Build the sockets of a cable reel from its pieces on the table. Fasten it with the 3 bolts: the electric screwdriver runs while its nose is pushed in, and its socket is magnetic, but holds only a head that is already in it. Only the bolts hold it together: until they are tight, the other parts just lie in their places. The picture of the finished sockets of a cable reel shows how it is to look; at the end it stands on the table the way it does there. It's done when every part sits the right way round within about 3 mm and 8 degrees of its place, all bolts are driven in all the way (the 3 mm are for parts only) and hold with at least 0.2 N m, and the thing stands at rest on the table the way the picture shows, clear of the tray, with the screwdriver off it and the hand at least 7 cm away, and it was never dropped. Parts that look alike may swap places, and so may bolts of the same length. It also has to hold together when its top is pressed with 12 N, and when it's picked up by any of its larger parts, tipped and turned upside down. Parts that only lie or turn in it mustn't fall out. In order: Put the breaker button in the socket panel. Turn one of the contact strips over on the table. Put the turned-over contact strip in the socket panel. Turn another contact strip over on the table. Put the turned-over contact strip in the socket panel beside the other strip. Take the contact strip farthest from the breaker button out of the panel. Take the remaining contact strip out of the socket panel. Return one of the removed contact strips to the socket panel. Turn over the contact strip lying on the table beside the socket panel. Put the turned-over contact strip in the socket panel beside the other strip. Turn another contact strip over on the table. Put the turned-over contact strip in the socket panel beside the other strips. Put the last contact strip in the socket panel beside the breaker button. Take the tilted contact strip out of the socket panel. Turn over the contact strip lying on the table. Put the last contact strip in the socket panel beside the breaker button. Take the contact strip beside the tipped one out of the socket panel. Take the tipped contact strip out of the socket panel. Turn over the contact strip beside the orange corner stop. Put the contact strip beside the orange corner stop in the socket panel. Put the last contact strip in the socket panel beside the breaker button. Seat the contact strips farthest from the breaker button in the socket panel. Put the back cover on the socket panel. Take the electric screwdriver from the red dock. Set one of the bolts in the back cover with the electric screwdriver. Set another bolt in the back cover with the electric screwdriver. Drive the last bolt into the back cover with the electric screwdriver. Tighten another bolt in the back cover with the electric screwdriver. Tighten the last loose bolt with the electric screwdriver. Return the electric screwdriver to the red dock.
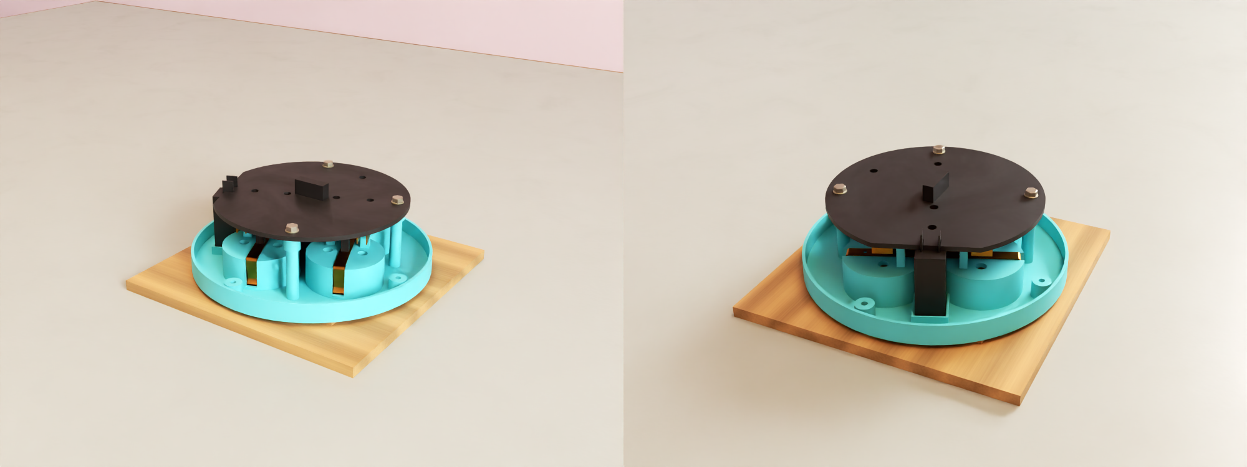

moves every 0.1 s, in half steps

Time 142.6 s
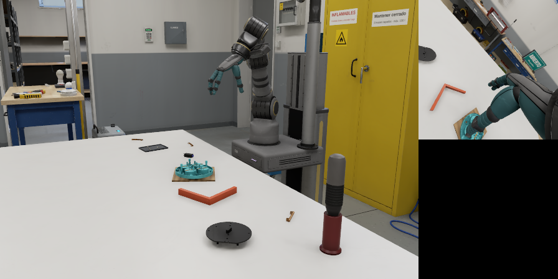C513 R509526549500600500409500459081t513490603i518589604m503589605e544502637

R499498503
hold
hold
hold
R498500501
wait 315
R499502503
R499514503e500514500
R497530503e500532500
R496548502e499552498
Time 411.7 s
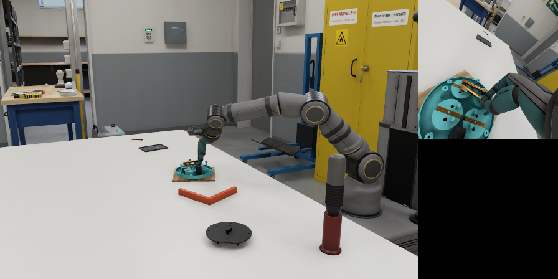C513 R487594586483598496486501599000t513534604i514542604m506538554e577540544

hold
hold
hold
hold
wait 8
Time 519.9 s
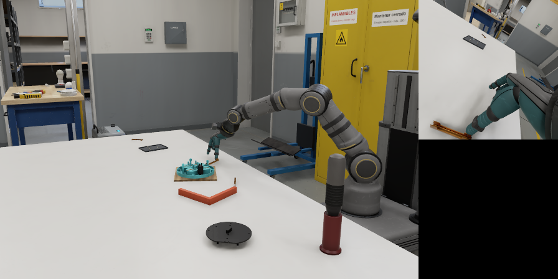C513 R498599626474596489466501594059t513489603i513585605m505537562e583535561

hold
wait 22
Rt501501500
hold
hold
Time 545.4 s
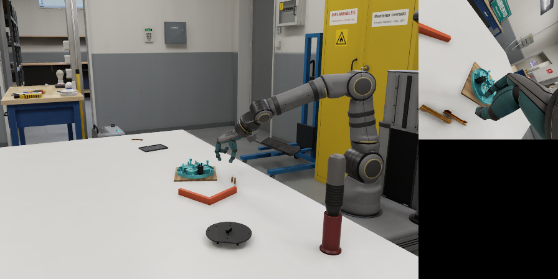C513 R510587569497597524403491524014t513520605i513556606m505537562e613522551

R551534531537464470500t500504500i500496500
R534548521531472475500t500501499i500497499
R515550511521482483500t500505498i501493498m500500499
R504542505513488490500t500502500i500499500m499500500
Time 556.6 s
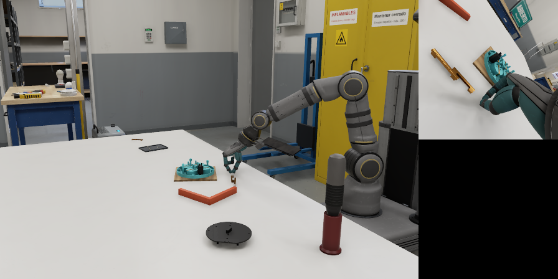C513 R516602581504599513400503507000t513535603i514545604m506538554e609523553

hold
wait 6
Rt500501500i500499500m500499501
Rt500496501i500502501m500498503
Rt499492501i499506501m500499506
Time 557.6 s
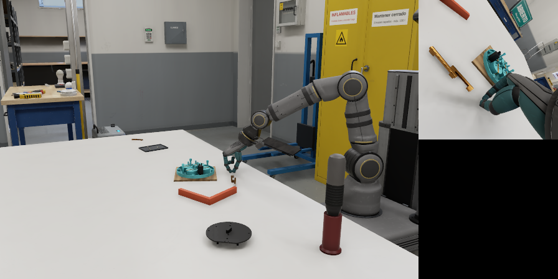C513 R516602582504599513400503507000t513533603i514547604m506536556e609523553

Rt499492501i499507501m500499505
Rm500500502
Rm500500502
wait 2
Rm499500502
Rt500499500
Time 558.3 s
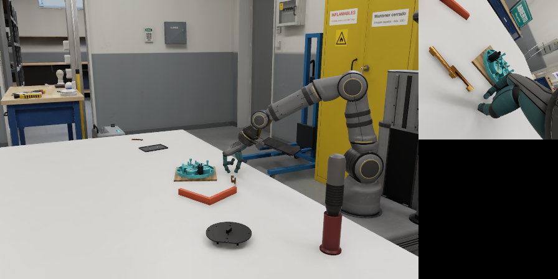C513 R516602582504599513400503507005t512527604i513553605m505536562e609523553

Rm500501501
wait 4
R498498501t500499500
R498490501
R498482501504500500500
R500478500513500499500
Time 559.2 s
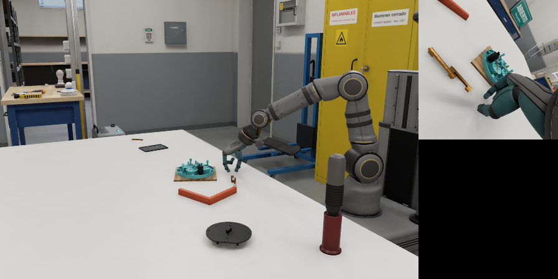C513 R516601582504599514400503508008t512525604i513553605m506537562e609523553

R501478502525500498500
R501482502533500497500
R501488502538500498500
R500492500535500496500
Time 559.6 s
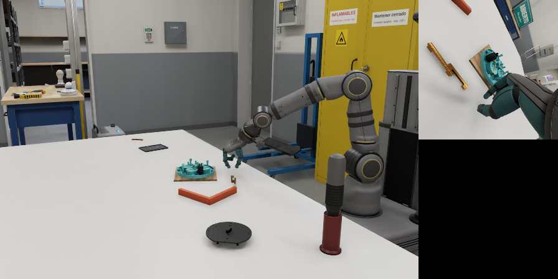C513 R516598583505595530400503508008t512525604i513553605m506537562e612523552

R497492499529500497500
R498494501519500499500
R498498501
hold
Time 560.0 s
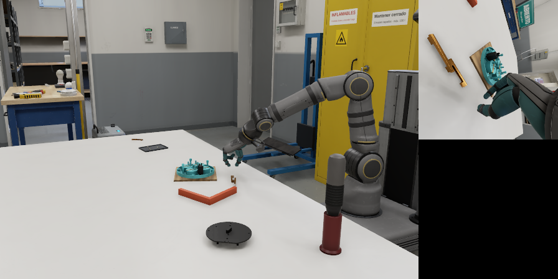C513 R516596583506591542400503508008t512525604i513553605m506537562e612523552

hold
hold
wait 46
R499500498497500499500t501499500i500502500
R499502492489498500500
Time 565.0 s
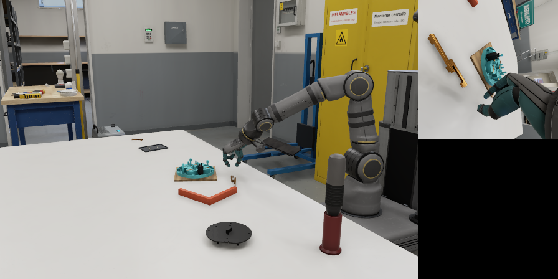C513 R516597583506591542400503508009t513525604i513554605m506537562e612523552

R498504484477498501500t500499500
R497506476467496503500
R496506469458496502500
R495508467456496503500
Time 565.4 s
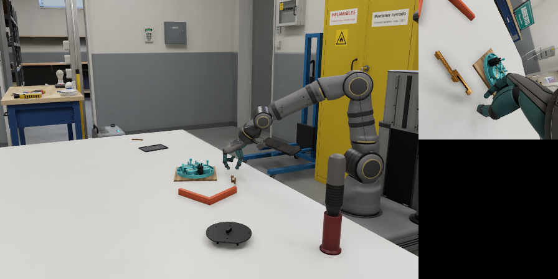C513 R516598578505597524400504506010t513524604i513555605m506537563e612523552

R495508465456496503500
R494512470460496503500
R494516474469496504500
R494520485479498502500
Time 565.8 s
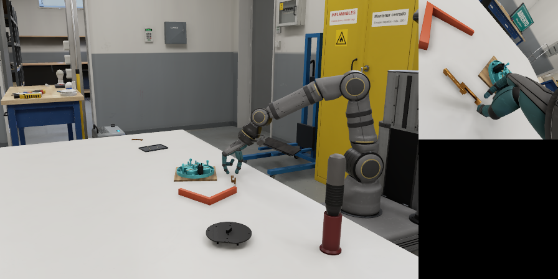C513 R515600573503600503400503503010t513524604i513555605m506537563e610523553

R497522493
hold
hold
hold
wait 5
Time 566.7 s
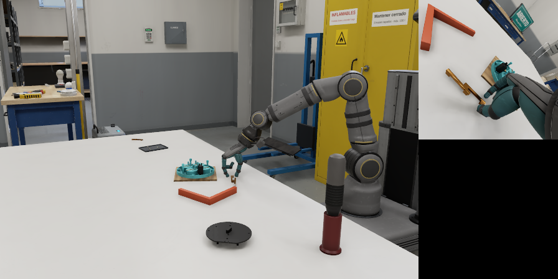C513 R515602572503600500400503503010t513524604i513555605m506537563e609523553

hold
hold
hold
hold
Ri499501500
hold
R498500501
R498500501
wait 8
Rt500503500i500497500
Rm500500499
R499500498t501504499i501496499m500500497
Rt501504499i501496499
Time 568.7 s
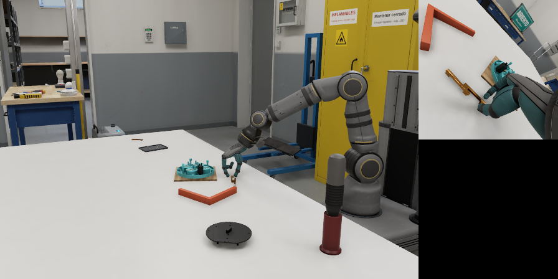C513 R515602572503600500400503503006t513527604i513552605m506537561e609523553

Rt500503499m500500497
Ri500498500
Rm500500498
hold
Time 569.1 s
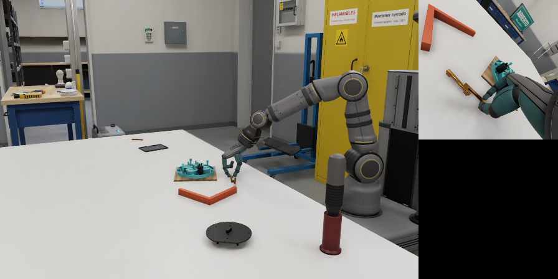C513 R515602572503600500400503503001t513529603i513549605m506537558e609523553

hold
hold
Ri500499500
hold
Rt500501500
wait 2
Rt500501500
Ri500499499
hold
R500500504t500501500i500499500
R501500513
R500500522
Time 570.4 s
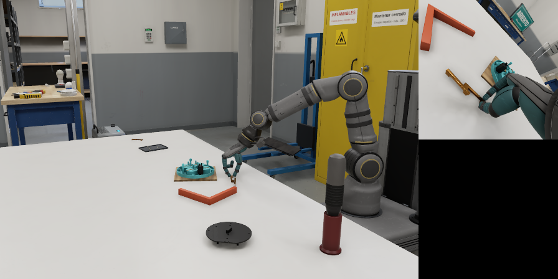C513 R515602572503600500400503503000t513530603i513548605m506537558e609523553

R501498530t500501500
R505498533
R510500535t500501500i500499500
R515500533i500499500
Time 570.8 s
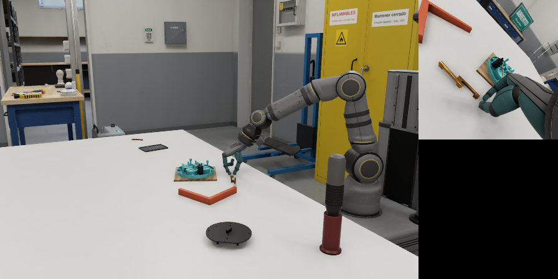C513 R516602577503600500400503503000t513531603i513548605m506537558e608523554

R498500496t500501500
Ri500499500
Rt500501500i500499500
hold
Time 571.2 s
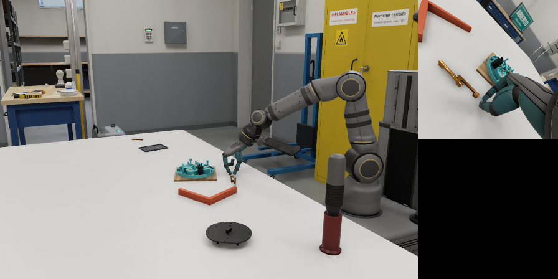C513 R516602577503600500400503503000t513532603i514547605m506537558e608523554

Ri500499499
Rt499501500
Rt500501500i500499500
Rt500501500
hold
R505500513
R516502534t500501500i500499500
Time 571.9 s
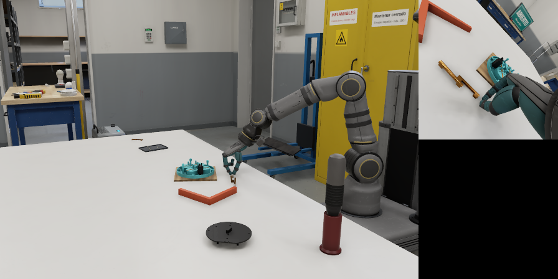C513 R516602577503600500400503503000t513533603i514545604m506537558e608523554

R522502543
R521502537
R513500523t500501500i500499500
hold
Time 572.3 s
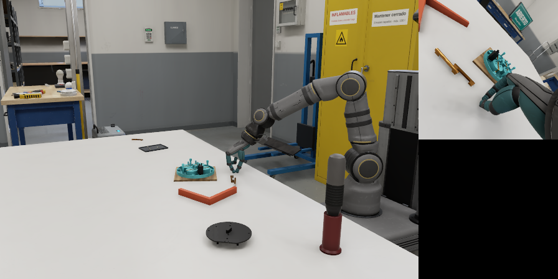C513 R519602583503600500400503503000t513534604i514545605m506537558e609523555

Rt500502500
R500500500i500498499
hold
Rt500502499
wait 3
Rt500501500
Rt500497500i500503500m500500502
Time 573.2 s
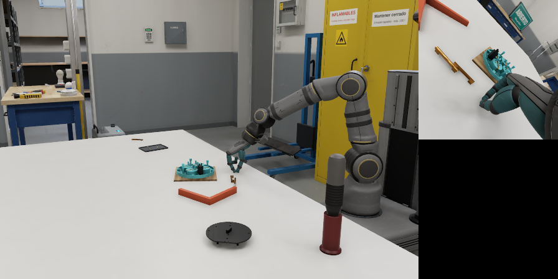C513 R519602584503600500400503503000t513534604i514545604m506537558e609523555

Rt500491501i499508501m500500504
Rt500489501i499510501m500500504
Ri499508501
hold
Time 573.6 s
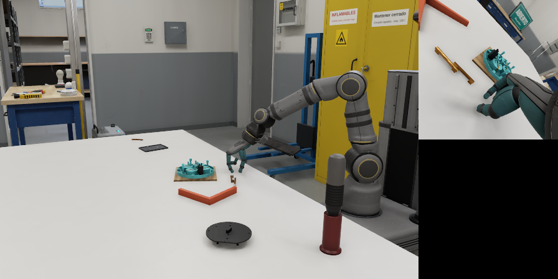C513 R519602584503600500400503503009t513524605i513554605m506537562e609523555

Ri500504500
hold
hold
Ri499502500
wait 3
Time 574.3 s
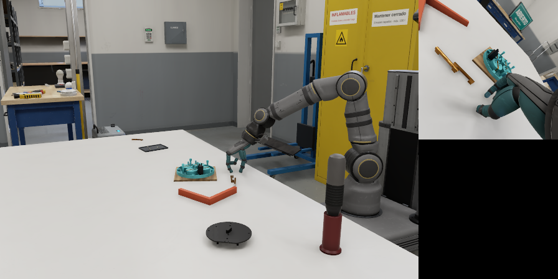C513 R519602584503600500400503503012t513523605i512557606m506537562e609523555

Ri500500501
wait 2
Ri500499500
hold
R500494500
R500484500501500502500
R502474504501500508500i500499499
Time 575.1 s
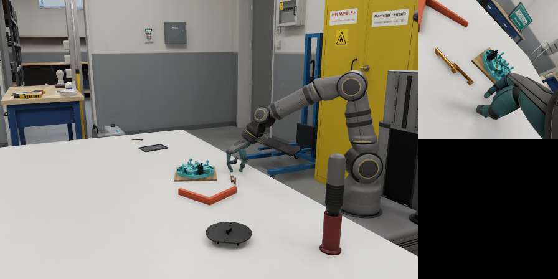C513 R519601584502600500400502503011t513523605i513556606m506537562e610523555

R503470507501498519500
R505474511501498523500
R505482511501500523500
R503490507
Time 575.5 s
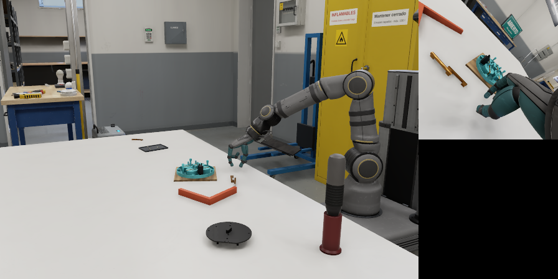C513 R520597585490600500401490502011t513523605i513555605m506537562e615522555

R502496504501500508500
hold
hold
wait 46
Rt500502500
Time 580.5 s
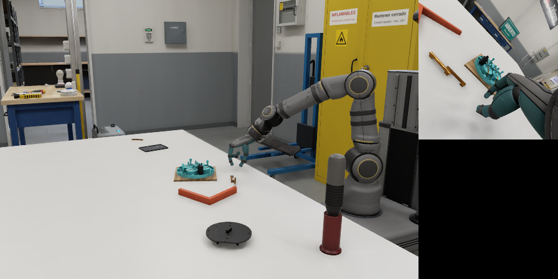C513 R520597586488599501401488502011t513523605i513555605m506537562e616522555

R498500490497502499500t500505500i500497501
R497500477497502497500
R493500457493502494500i500499500
R490500439491502493500i500498500
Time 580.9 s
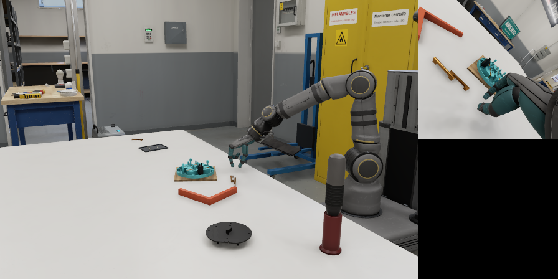C513 R520597581490599498401490503005t513527605i513553606m506537562e617522554

R489500425490504491500
R487502421487504490500
R486502417487504490500
R485502415487504490500
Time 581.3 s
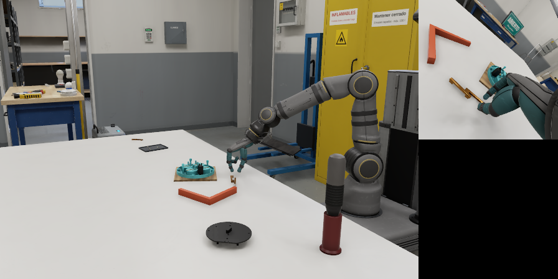C513 R518597568495600492400496506005t513527605i513551606m506537562e617522553

R487504419489504489500
R488508427490504491500
R490514448493502492500
R494522468
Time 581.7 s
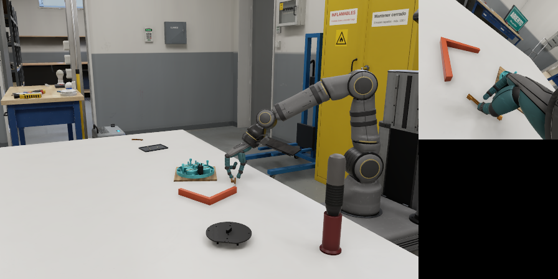C513 R516598556500599487400501508004t513527605i513551606m506537562e615522552

R497526486497500499500
R498526496
R498518501
hold
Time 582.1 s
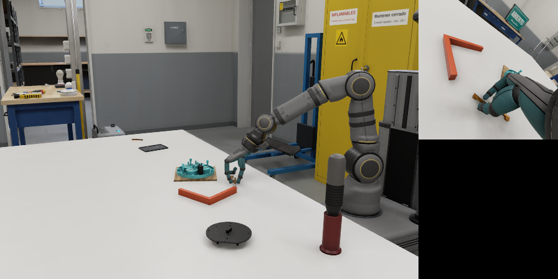C513 R516602555500599486400501508004t513527605i513551606m506537562e613522552

R498504501
R500502500
hold
hold
Ri500500499
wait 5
Rt499499500
R498500501
hold
hold
hold
hold
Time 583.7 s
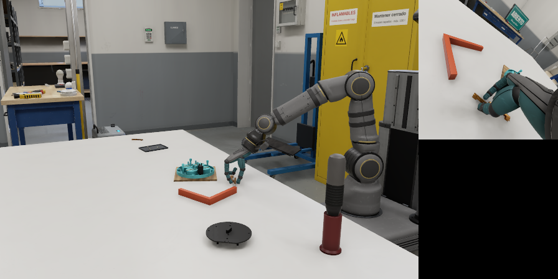C513 R516603556500599486400501508004t512527604i513551605m506537562e613522552

hold
Rt499500499
hold
hold
Rt500500501
hold
hold
Rt501500500
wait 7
Rt500501500
hold
Rt500505498i500497499m500500499
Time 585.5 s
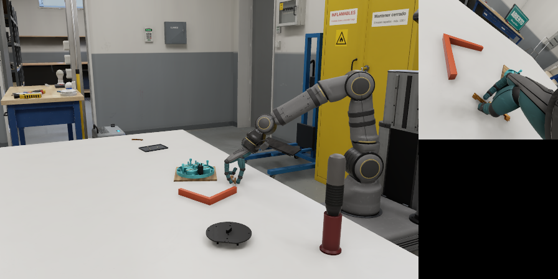C513 R516603556500599486400501508004t513528605i513551605m506537562e613522552

R498498501t501507498i501495499m500500497
hold
Rm500500497
Rt500503499i500497499m500500497
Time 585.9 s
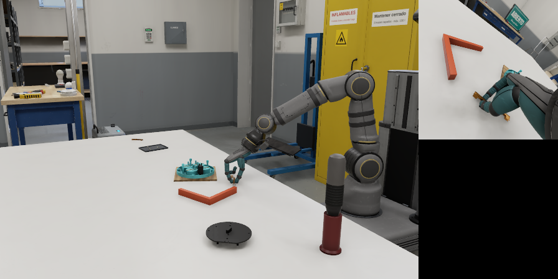C513 R516602556500599486400501508000t513532603i514548604m506537559e613522552

hold
R499500498m500500497
hold
Rm500500498
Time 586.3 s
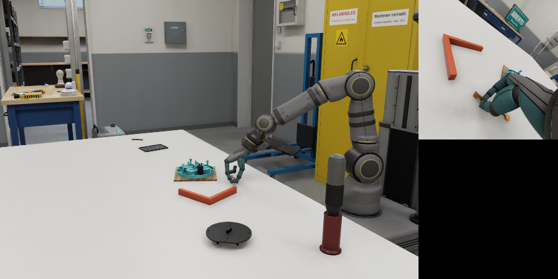C513 R516602555500599486400501508000t513533603i514548604m506537555e613522552

hold
hold
hold
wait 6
R500500500
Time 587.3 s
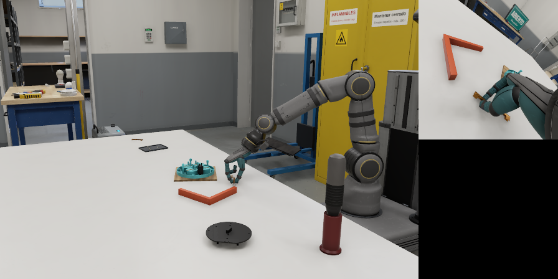C513 R516602555500599486400501508000t513533603i514548604m506537555e613522552

R506498493
R514494486
R523494476
R527498470
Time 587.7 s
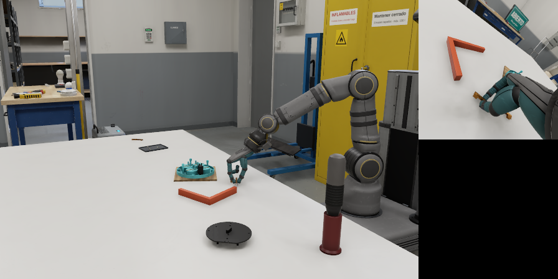C513 R518602553500599486400501508000t513533603i514548604m506537555e615522552

R525504471
R517508478
R508506488
R502506495
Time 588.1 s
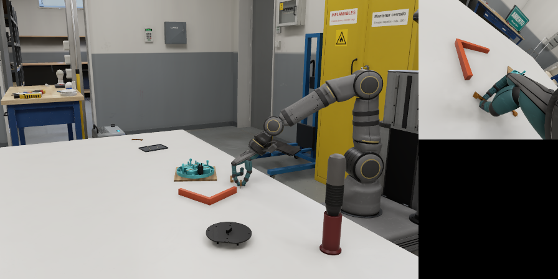C513 R521603550500599486400501508000t513533603i514548604m506537555e618522552

hold
hold
hold
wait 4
R500500500t500502500i500499500
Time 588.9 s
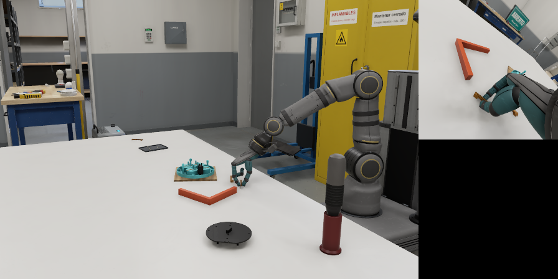C513 R521603549500599486400501508000t513533603i514548604m506537555e618522552

R500498500t500501500i500499500
Rt500499500i500501500
Ri500501500
hold
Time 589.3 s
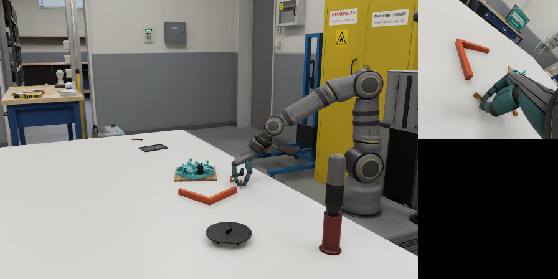C513 R522603549500599486400501508000t512531603i514549604m506537555e619522552

hold
hold
hold
hold
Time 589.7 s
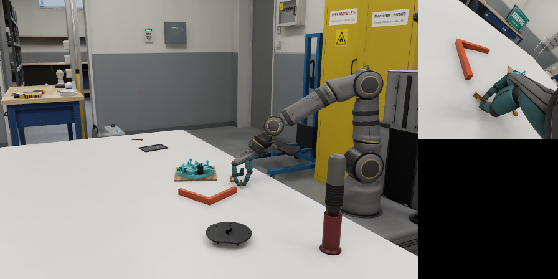C513 R522603549500599486400501508000t512531603i514549604m506537555e619522552

hold
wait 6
R500494500
R500484500
R500476506496500500500
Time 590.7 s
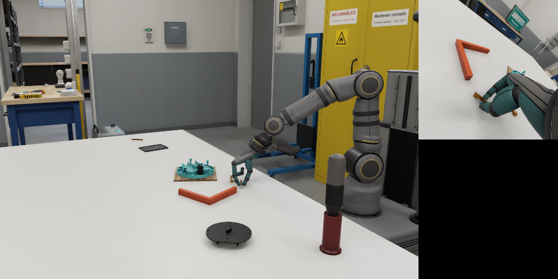C513 R522602549500599486400501508000t512531603i514549604m506537555e619522552

R502474521487500501500
R504478537477500501500
R506482547468500502500
R507486553465500504500
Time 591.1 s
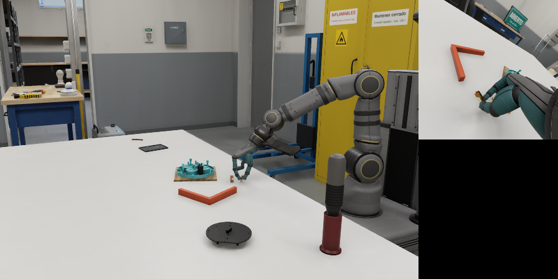C513 R522598554500597476400502508000t512531603i514549604m506537555e620522553

R505490554465500504500
R502494549471500503500
R502496536477500503500
R501496523
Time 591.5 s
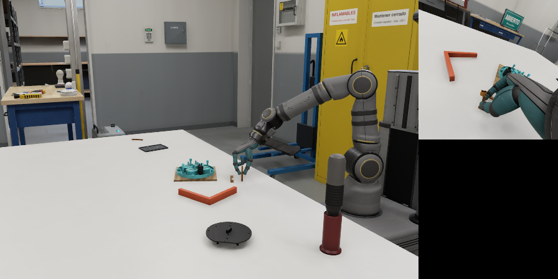C513 R523596561498591459400502507000t512531603i514549604m506537555e617522554

hold
R500500504498500501500
hold
hold
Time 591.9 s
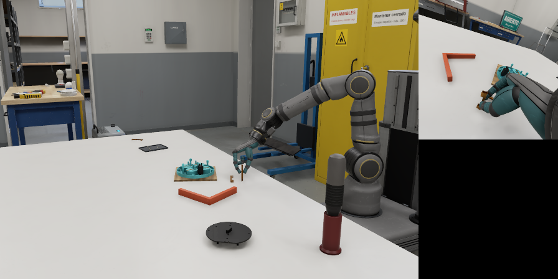C513 R523596563498590456400501507000t512531603i514549604m506537555e616522554

hold
hold
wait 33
Rt500499500
Rt500498500m500500502
